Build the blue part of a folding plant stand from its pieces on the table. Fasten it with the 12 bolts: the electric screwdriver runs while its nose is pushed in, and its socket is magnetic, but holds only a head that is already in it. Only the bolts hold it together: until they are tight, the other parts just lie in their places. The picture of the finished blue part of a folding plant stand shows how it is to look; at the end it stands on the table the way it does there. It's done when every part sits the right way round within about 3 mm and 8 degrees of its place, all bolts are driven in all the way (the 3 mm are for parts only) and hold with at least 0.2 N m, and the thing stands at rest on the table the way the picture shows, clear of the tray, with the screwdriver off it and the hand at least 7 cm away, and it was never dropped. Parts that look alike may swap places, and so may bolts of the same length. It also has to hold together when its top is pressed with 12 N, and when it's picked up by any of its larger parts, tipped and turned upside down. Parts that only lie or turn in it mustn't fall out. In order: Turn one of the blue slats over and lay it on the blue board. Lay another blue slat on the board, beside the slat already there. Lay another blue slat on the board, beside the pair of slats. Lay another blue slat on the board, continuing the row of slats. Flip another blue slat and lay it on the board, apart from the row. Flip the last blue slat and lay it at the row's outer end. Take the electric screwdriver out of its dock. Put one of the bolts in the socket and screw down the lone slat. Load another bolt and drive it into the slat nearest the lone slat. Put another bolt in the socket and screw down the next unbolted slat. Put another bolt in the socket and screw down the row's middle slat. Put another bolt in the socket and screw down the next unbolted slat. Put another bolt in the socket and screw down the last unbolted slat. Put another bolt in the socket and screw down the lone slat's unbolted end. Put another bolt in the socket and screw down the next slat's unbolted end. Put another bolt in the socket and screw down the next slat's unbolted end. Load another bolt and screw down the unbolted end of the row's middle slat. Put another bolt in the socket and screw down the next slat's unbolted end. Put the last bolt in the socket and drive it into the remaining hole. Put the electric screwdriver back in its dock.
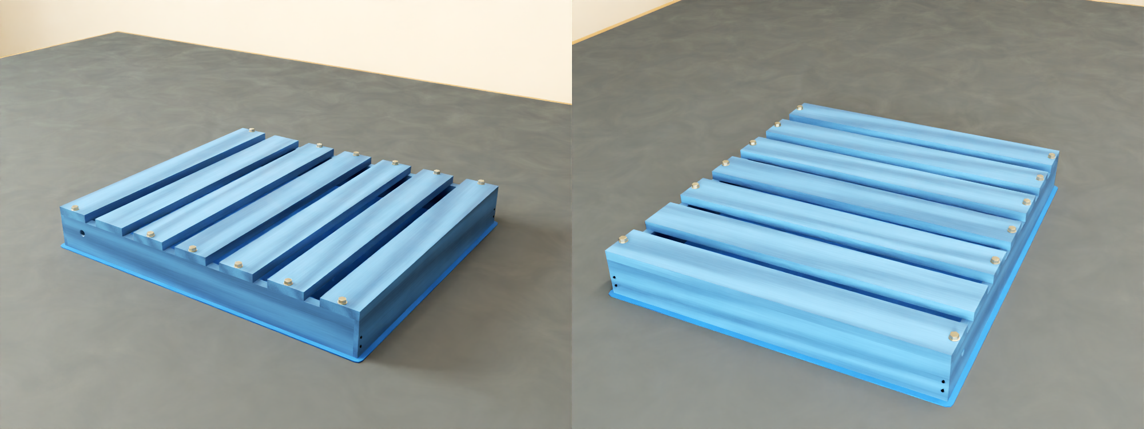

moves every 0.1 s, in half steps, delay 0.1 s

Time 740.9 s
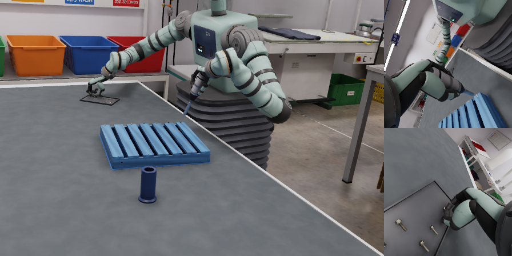C520 R405640709499600499401499513000t515534591i516545592m505536562e441598780 L514594613469592523541535415026t513483604i520445606m505444605e587605605

Rt500501498i500498498m500500498
Rm500500497
Rt500502499i500497499
Rm500500497
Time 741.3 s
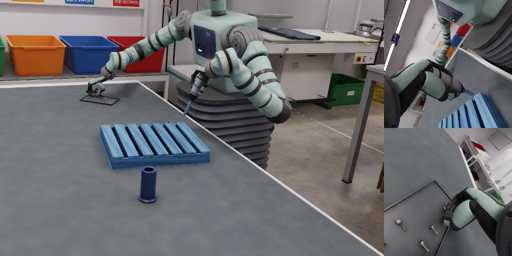C520 R405640709499600499401499513000t515534590i516545591m506536560e441598780 L514594613469592523541535415026t513483604i520445606m505444605e587605605

hold
Rm500500498
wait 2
L498496504500498500500
R502496502 L490496506502498498500
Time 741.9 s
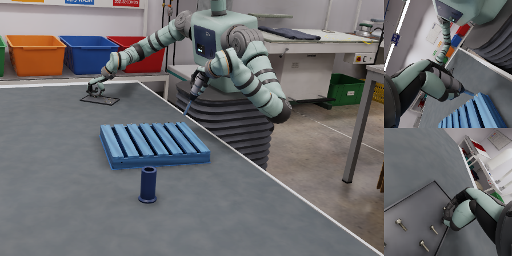C520 R405640709499600499401499513000t515533590i516545591m506536557e441598780 L514594613469592523541535416026t513483604i520445606m505444605e587606605

R502490502 L478498508506496494500i498515495
R502482502498500502500 L460500510510492488500
R504476498494500502500t501502499 L446502514514488484500
R508474488490500502500 L434502520516486480500
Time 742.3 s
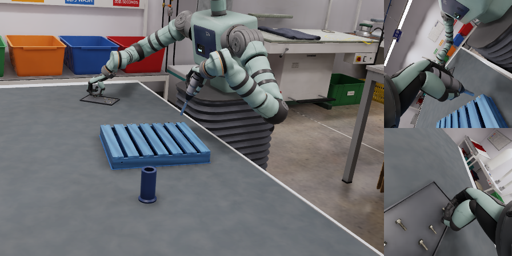C520 R405638709499600498401499513000t514534590i516544591m506536557e441597780 L507595615475593528547537420026t513483604i520445606m505444605e580606602

R514476480484500504500 L424504521518484478500e430508487
R520478470476500506500 L422504521520482478500
R526482462470500508500 L422504521520482480500
R528484458466500508500 L422506521520484480500
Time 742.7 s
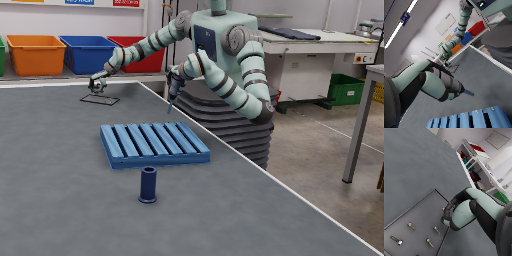C520 R409633702495599484401497514000t515533590i516544591m506536557e443599780 L491597620487591539563538432026t513483604i520445606m505444605e565607599

R528486458466500508500e510514502 L422506521520484478500e430508501
R526486458466498508500 L422504521520482478500
R526486458464498508500 L422504521520482478500
R528486458464500510500 L422504521520482478500
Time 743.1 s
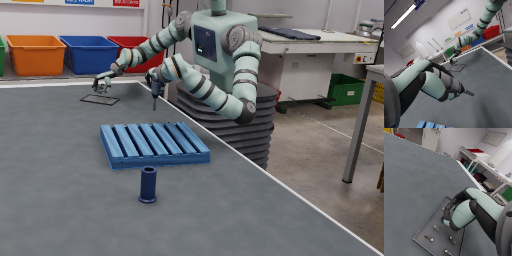C520 R414630692489591459401495514000t515533590i516544591m506536557e446603780 L473599625497585552576535446026t513483604i520445606m505444605e550607600

R528488458466500510500 L422506521518482478500
R524488462470500508500e512518492 L424506521518482478500e432502520
R520490470476500506500 L424506521520482478500
R516492480484498504500 L422506521520482478500
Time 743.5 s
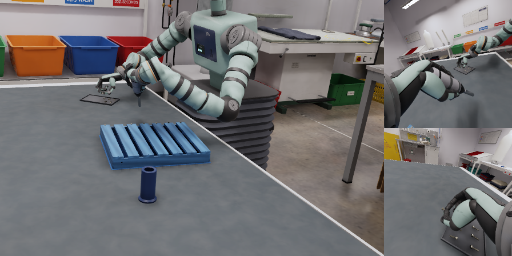C520 R419628682484577439402492516000t515534590i516544591m506536557e449608778 L456601629505576565588527461026t512483604i520445606m505444605e536607603

R510494488490498502500 L424506521520482478500
R504496496494500502500 L426506521520482480500
L424506521520482480500
R502498502 L424508523518484478500
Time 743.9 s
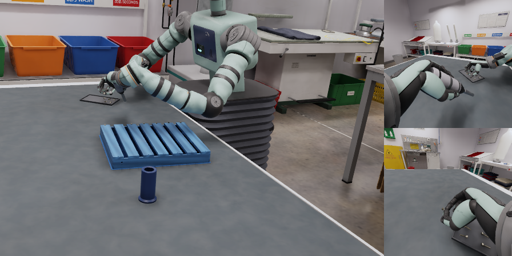C520 R421627679483573433402492516000t515534590i516544591m506536557e450609778 L438603634509563577596516476026t512483604i520445606m505444605e523604608

L424508523518484478500
L428508521518482478500
L438508524516484480500
L452508528514486486500
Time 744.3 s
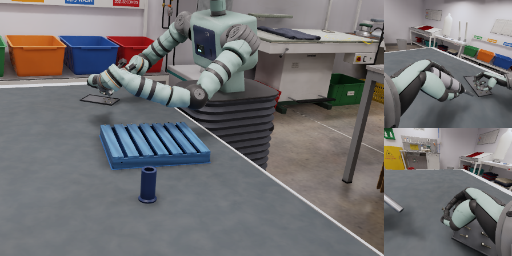C520 R421627679483573433402492516000t515534590i516544591m506536557e450609778 L421606639509550586599501488026t512483604i520445606m505444605e510599614

L468508532510490490500
L486508532
L498508526
L502504518500498500500t504474492
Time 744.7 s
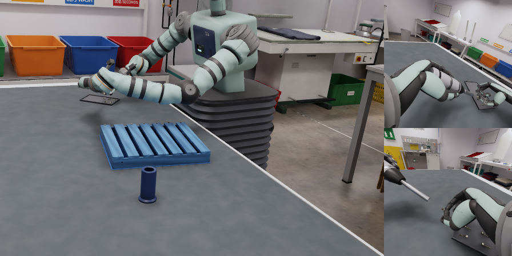C520 R421627679483573433402492516000t515534590i516544591m506536557e450609778 L415608646508544590600495493026t512483604i520445606m505444605e507600618

L502500512
hold
hold
hold
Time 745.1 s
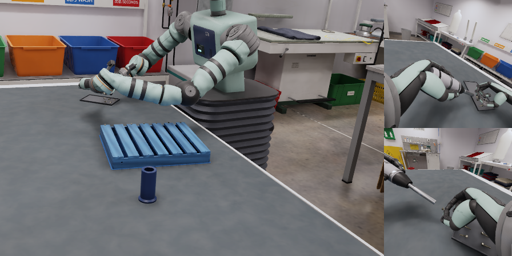C520 R421627679483573433402492516000t515534590i516544591m506536557e450609778 L415609648507544590600495494026t512483604i520445606m505444605e507600619

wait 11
L504496502500498498500
R502496500 L504496502500496494500
R502494498 L504496500498494488500
L504498500498490482500
R502496498 L506498502498488478500
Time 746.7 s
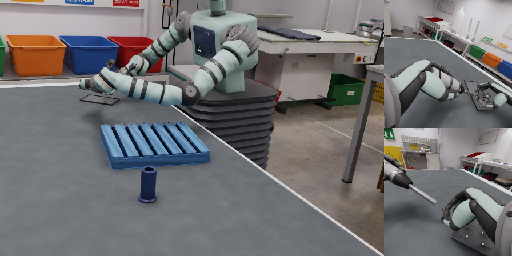C520 R421627679483573433402492516000t515534590i516544591m506536557e450609778 L415610648507544590599488498026t513483604i520445606m505444605e508600617

L506498502498492482500
R502496500 L504496502498494488500
hold
Lt504474492
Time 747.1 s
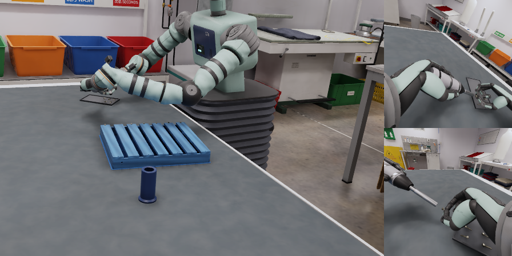C520 R421627679483573433402492516000t515534590i516544591m506536557e450609778 L415610648507544589597476504026t513483604i520445606m505444605e508599616

L502494500500500500500
hold
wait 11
R500496498
R498496494504500498500
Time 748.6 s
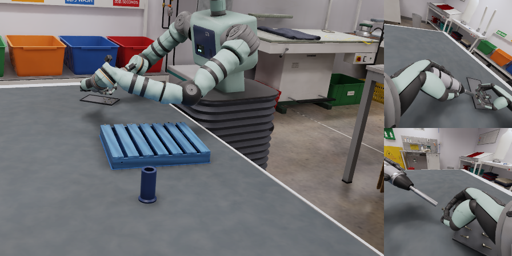C520 R420627679483573433402492516000t515534590i516544591m506536557e450609777 L415610648507544589597476504026t513483604i520445606m505444605e508599616

R496496490506500498500
R496494488506500500500
R498492490506500500500
hold
